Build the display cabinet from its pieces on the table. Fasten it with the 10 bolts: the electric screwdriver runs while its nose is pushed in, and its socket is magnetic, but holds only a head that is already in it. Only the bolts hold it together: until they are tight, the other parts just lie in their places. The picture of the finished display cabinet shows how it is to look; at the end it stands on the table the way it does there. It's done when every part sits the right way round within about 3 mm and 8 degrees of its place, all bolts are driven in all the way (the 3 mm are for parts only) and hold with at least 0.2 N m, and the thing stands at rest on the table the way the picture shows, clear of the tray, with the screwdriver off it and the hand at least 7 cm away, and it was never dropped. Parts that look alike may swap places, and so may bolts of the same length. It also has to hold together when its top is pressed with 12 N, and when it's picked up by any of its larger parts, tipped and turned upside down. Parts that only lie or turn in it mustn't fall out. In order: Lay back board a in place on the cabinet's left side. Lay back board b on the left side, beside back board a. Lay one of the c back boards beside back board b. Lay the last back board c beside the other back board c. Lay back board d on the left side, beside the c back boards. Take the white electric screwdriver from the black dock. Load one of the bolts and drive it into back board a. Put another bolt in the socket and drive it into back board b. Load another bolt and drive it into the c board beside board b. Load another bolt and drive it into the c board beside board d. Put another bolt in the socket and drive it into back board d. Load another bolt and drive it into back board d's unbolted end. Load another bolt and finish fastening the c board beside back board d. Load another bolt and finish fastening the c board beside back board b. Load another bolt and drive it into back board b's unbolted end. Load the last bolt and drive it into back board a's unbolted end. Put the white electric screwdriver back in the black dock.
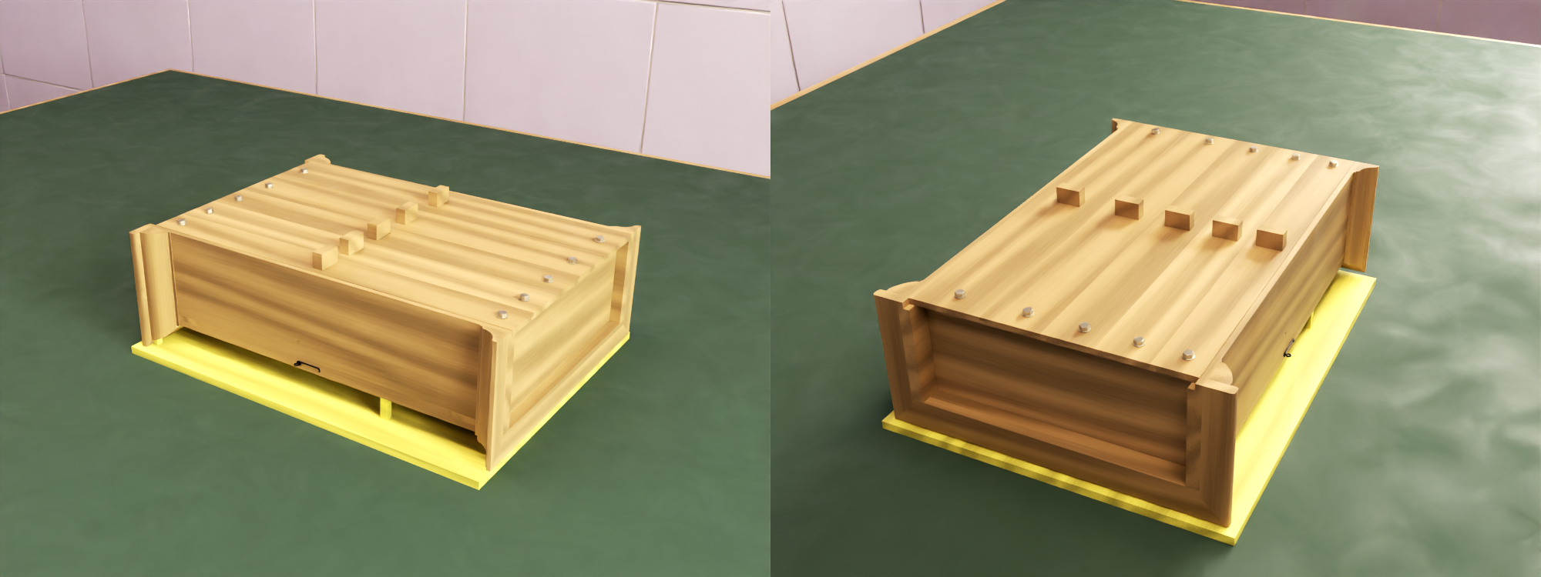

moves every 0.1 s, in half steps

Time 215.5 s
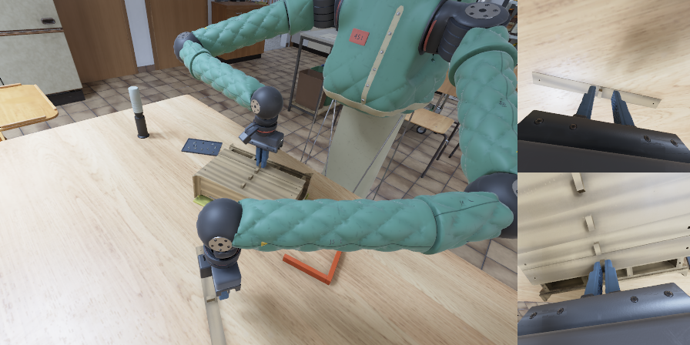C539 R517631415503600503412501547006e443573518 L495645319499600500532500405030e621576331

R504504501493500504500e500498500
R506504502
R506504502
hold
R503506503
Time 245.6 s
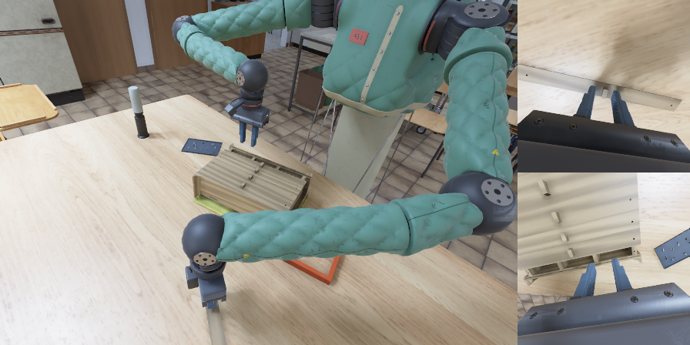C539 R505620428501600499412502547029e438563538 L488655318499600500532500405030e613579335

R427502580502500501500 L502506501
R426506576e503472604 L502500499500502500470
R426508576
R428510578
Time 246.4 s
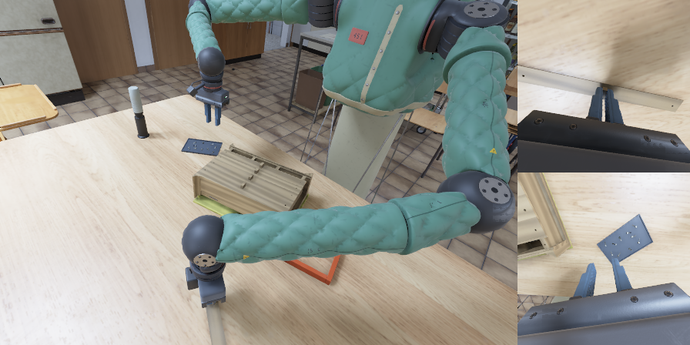C539 R469623465501600499412501547029e445549587 L488656318499600500531500405007e613580336

R428504576
R428502576
R426500576502500501500
R426504578
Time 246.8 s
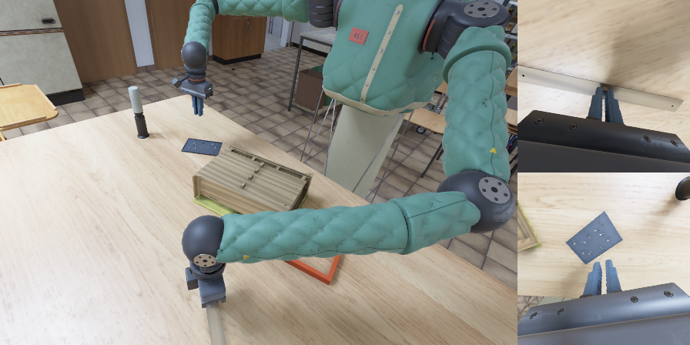C539 R455624480501600499412501547009e453542605 L488656318499600500531500405007e613580336

R428506576
R431506575
R433504571
R431504573
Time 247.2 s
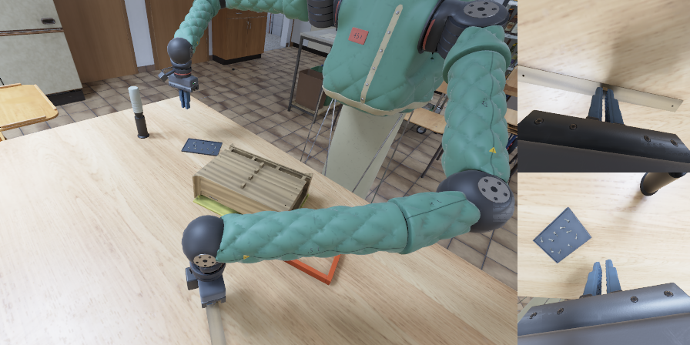C539 R439626497501600499412501547009e460536618 L488656318499600500531500405007e613580336

R431502575
R429502579
R430504577
R426506578
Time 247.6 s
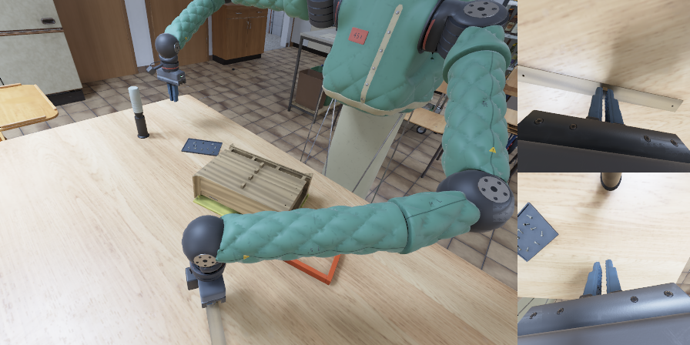C539 R420628516501600499412501547009e467530626 L488656318499600500531500405007e613580336

R428504576
R431504573
R437502566
R443502557
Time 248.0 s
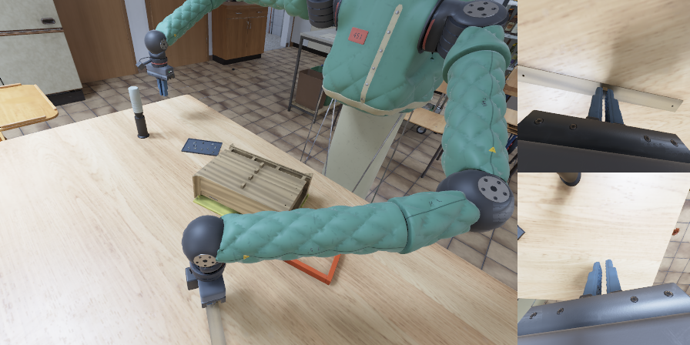C539 R407630530501600499412501547009e470527630 L488656318499600500531500405007e613580336

R451500551
R463498544
R475498533
R484496521
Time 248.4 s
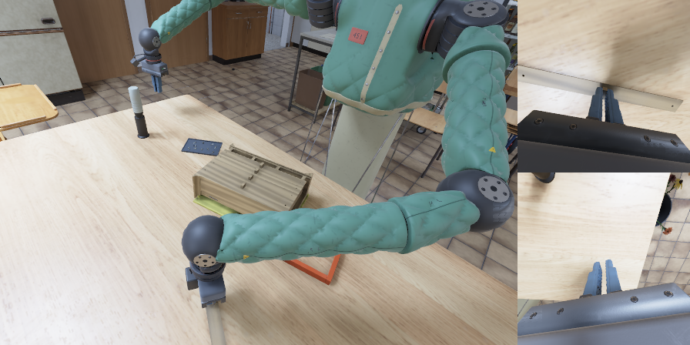C539 R397630540501600499412501547009e471526632 L488656318499600500531500405007e613580336

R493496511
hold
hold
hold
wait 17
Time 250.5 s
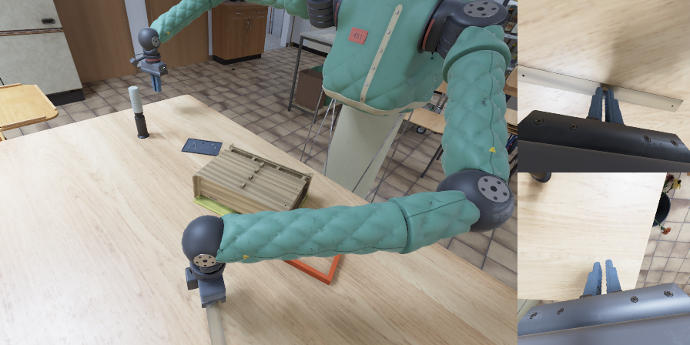C539 R396630541501600499412501547009e472526632 L488656318499600500531500405007e613580336

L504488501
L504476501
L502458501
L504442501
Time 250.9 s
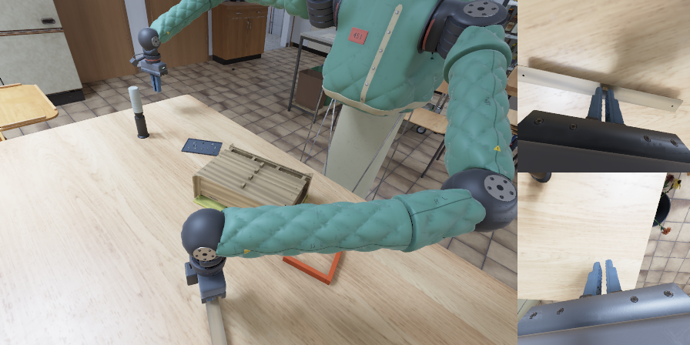C539 R396630541501600499412501547009e472526632 L488649318499600500531500405008e613578335

L505424505e494470490
L507416512502502501500
L510412525502516501500
L513414543500532500500
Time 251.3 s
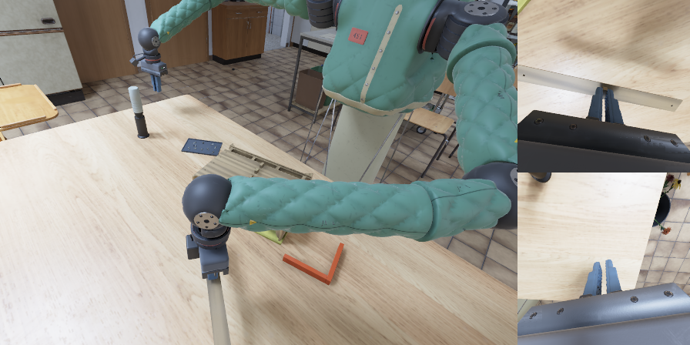C539 R396630541501600499412501547009e472526632 L490632323499600500523500403007e617571331

L520430565500546500500e505472489
L530450582501554498500
L532472591501558498500
L529486593502558501500
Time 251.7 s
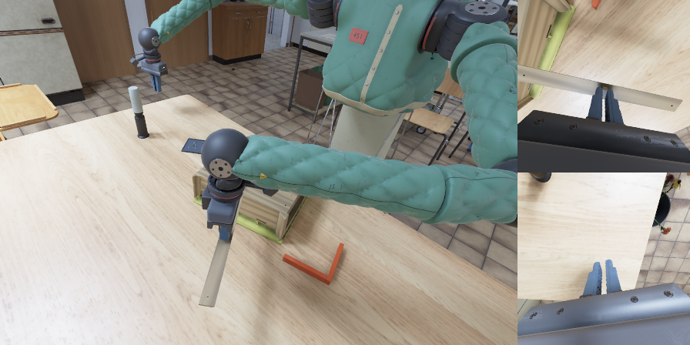C539 R396630541501600499412501547009e472526632 L494623338499600500487500401007e621567328

L530492591502560501500e500498500
Re490516491 L529496586502560499500
L523496585501560498500
L521498584500562500500e484500504
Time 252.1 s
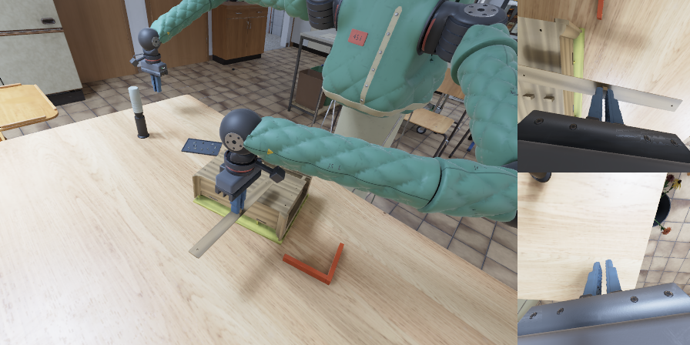C539 R396630541501600499412501547009e472527632 L500622360499600500440500420007e623567327

L524496581502562501500
L531498579502560499500
L533498579500558500500
L529492578500558500500
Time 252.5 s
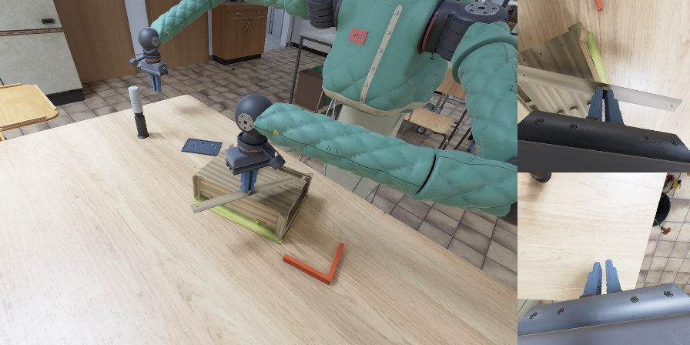C539 R396630541501600499412501547009e472526632 L506621377499600500411500455007e623566327

L526492579501558498500
L527492584500560500500e472492505
L527494586502560501500
L529496586502560501500
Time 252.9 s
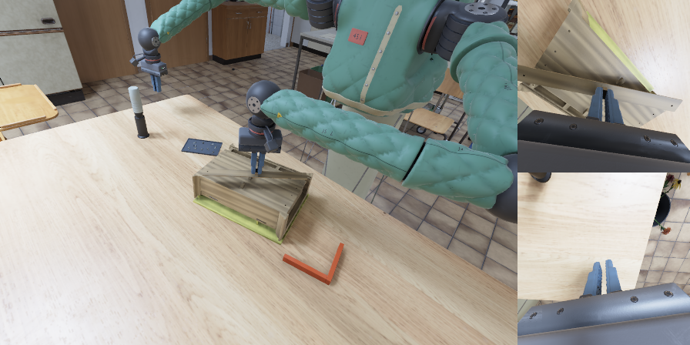C539 R396630541501600499412501547009e472527632 L512621396500600500400500500007e619564328

L528498588500556500500
L529498593500552500500
L525500585501546498500
L522506574501536498500
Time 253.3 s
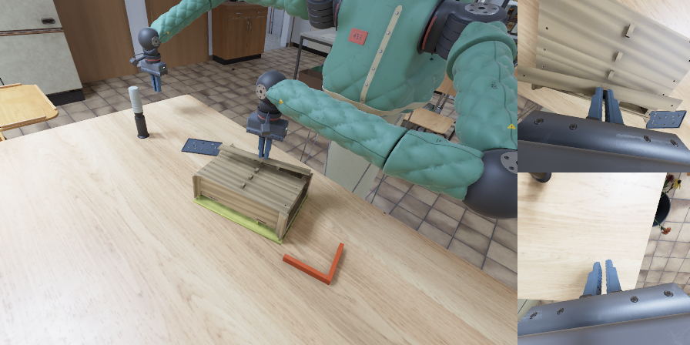C539 R396630541501600499412501547009e472527632 L517621415501600500407501538007e612565330

L519514555502524501500
L515520537502516501500
L511522522
L504520507
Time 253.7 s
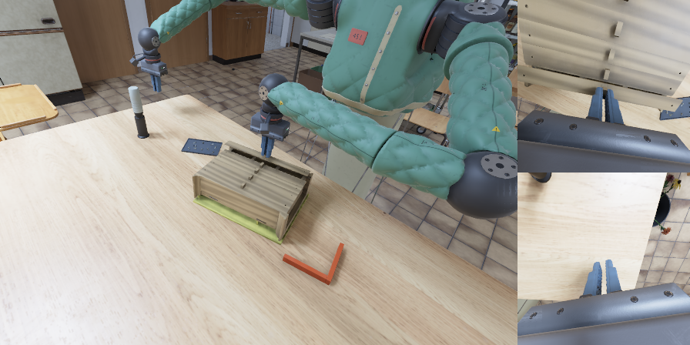C539 R396630541501600499412501547009e472527632 L519626423501600501412500547007e608568333

L502512501
hold
hold
hold
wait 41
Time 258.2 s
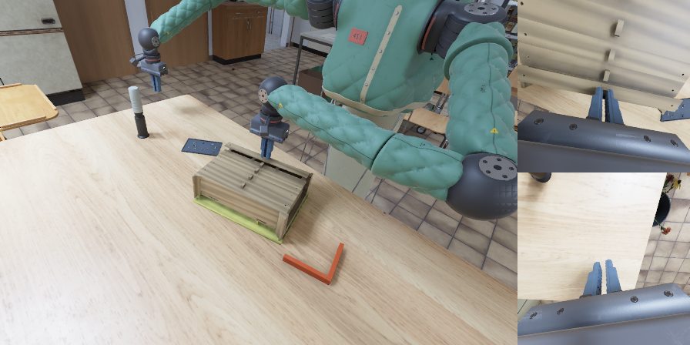C539 R396630541501600499412501547009e472527632 L519627422501600501411500546007e608569333

L504500501498500501500
L504504499490502506500
L504506499485502509500
L504506499483500508500
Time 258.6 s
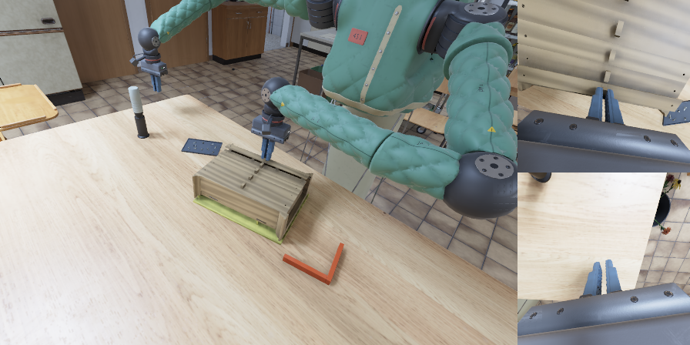C539 R396630541501600499412501547009e472527632 L520629422496600493412500547007e607568333

L504508499488500505500
L504510501493500502500
L504510501
L505504503
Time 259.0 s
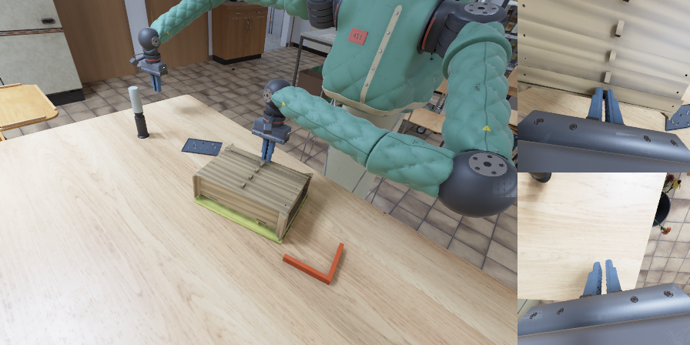C539 R396630541501600499412501547009e472527632 L520630423495599488412501547007e606569334

L507504504
L505504503502500499500
L501502502505500497500
L499502502507500498500
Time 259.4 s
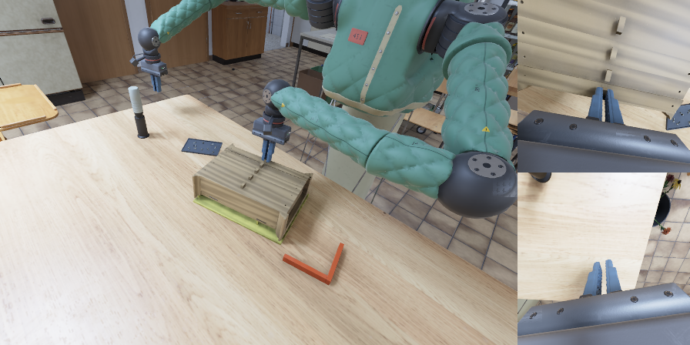C539 R396630541501600499412501547009e471527632 L520631423496599490412501547007e606569334

L498502501507500498500
L498500501507500496500
L498500499507500496500
L501500498509500498500
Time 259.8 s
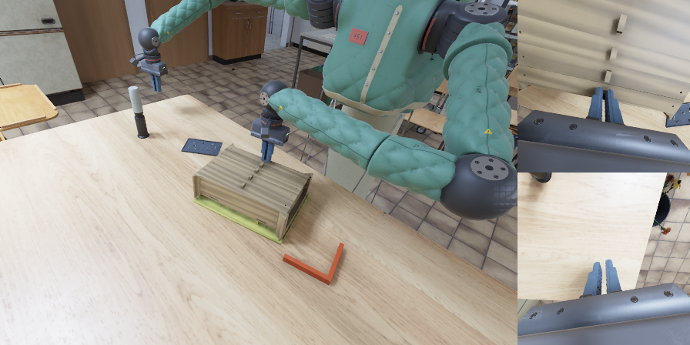C539 R396630541501600499412501547009e471527632 L520631423500600495412502547007e607570334

L501500496507500498500e504500499
L503502495504500499500
hold
L501502498
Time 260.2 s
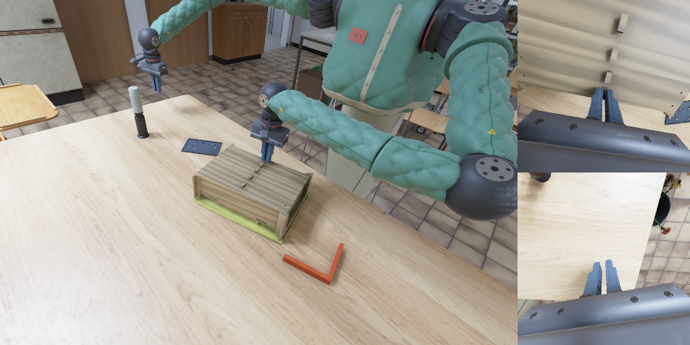C539 R396630541501600499412501547009e471526632 L520631423501600500412501547007e609570333

L501504498
hold
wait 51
L501504498500500500523
hold
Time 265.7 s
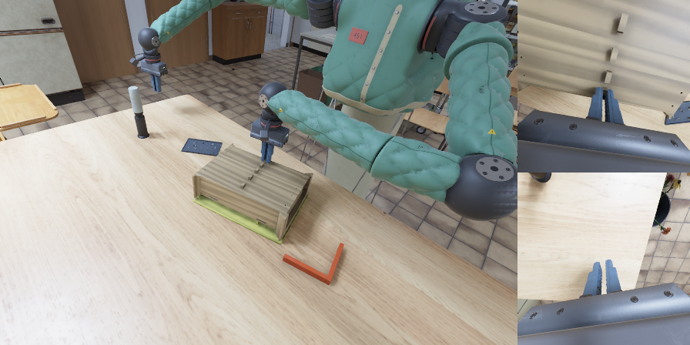C539 R396630541501600499412501547009e471526632 L520631423501600500412501547007e609570334

hold
hold
hold
hold
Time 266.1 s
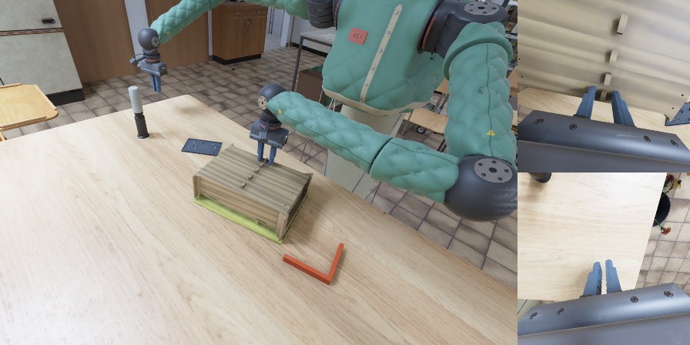C539 R396630541501600499412501547009e471526632 L519632422501600500412501547030e609570334

R504492501 L504494501
R503486503 L504486501
R501474502 L504476501
R501460502 L504462499
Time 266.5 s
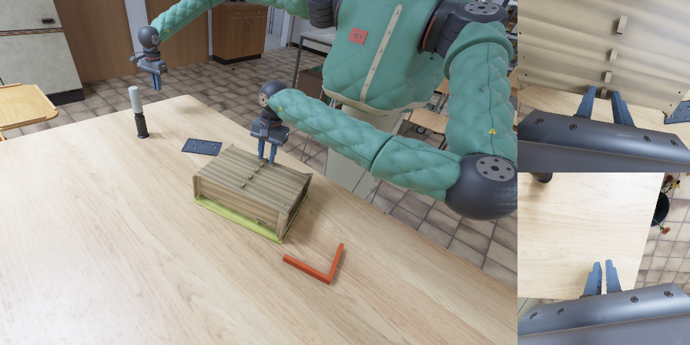C539 R396628541501600499412501547009e472526632 L520630423501600500412501547030e608569333

R504446501e503506503 L502448501
R504432501 L499432502e480466497
R506426502e505500505 L499424502
R504424501 L500422500
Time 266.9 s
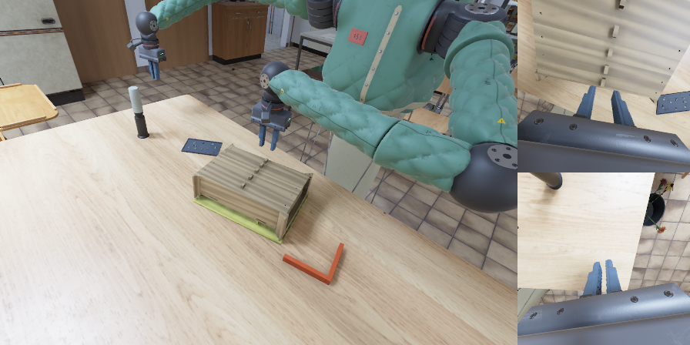C539 R396616541500600499412501547009e475523636 L519618423501600500412501547030e606562332

R504436501 L502438499
R502444499 L500444500
R501456498 L501456502
R500468500 L504466501
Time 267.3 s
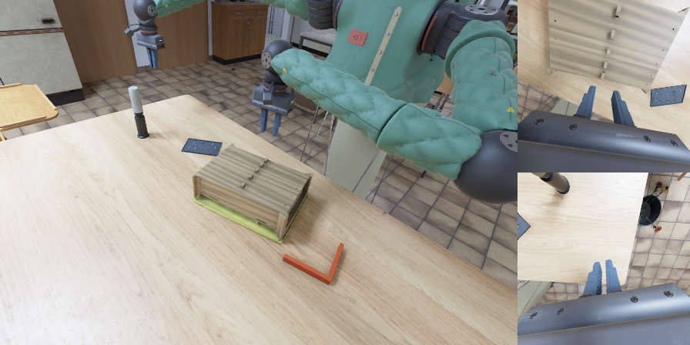C539 R396602541500600499412501547009e477522637 L519604423501600500412501547030e604556331

R500478500 L504478501
R502486501 L504486501
hold
hold
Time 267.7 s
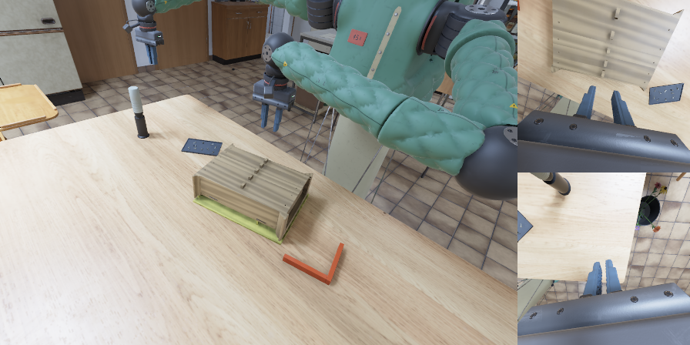C539 R396600541501600499412501547009e477522637 L519601423501600500412501547030e604555331

hold
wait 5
B499498499
B497492493
B493483484
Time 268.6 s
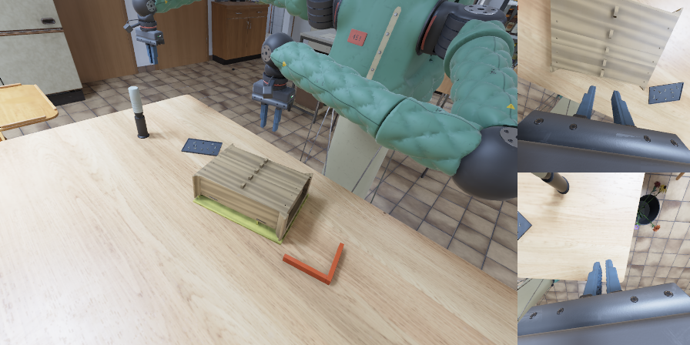C539 R396600544501600500412501548009e478522640 L518601425501600500412501548030e602555332

B488475476
B485467469
B483462464
B481461463
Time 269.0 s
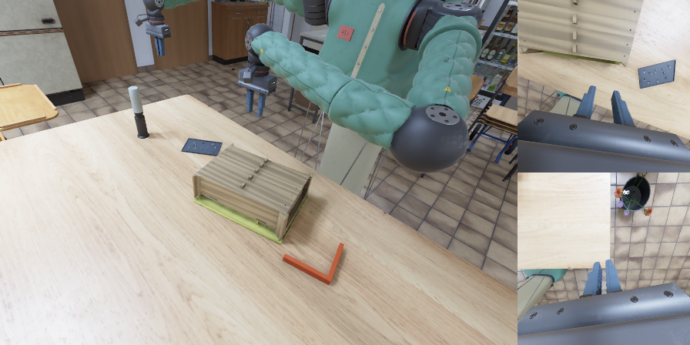C539 R395600574501600499416501554009e486522667 L507601446501600500416501555030e580555350

B482464465
B485467468
B489474475
L502500494 B492483484
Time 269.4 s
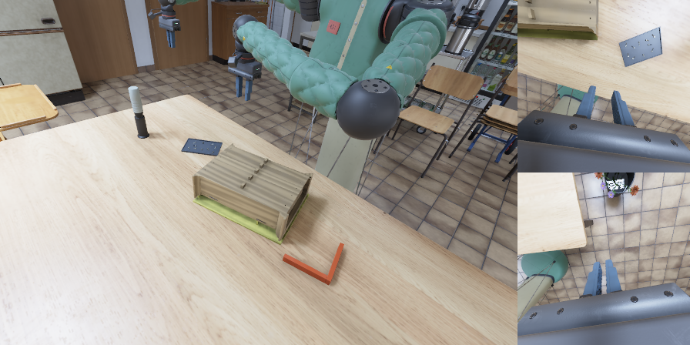C539 R398600616500600499422501563009e495522694 L496601476501600499422501563030e562555368

B496492492
hold
hold
hold
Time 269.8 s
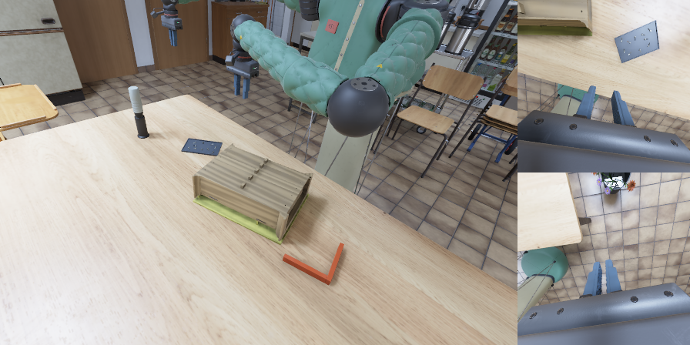C539 R398600620500600499423501564009e497522698 L494601479501600500423501564030e559555371

hold
hold
hold
hold
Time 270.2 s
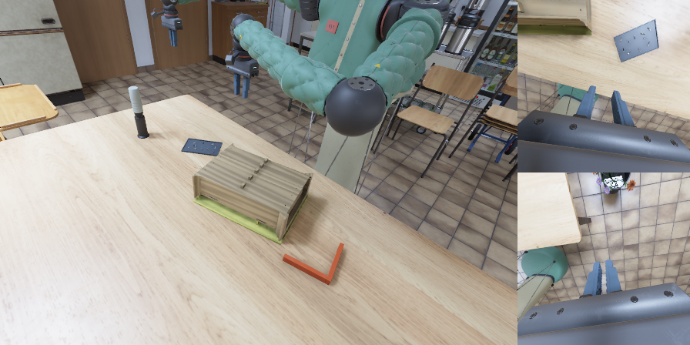C539 R398600621501600499423501564009e497522698 L494601480501600500423501564030e558555372

hold
hold
hold
hold
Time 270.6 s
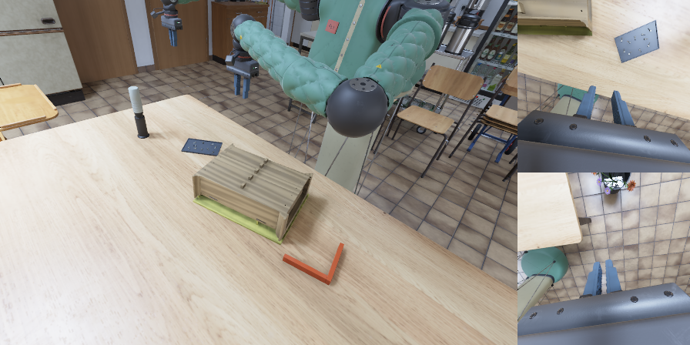C539 R398600620500600499423501564009e497522697 L494601479501600500423501564030e559555371

hold
hold
hold
hold
hold
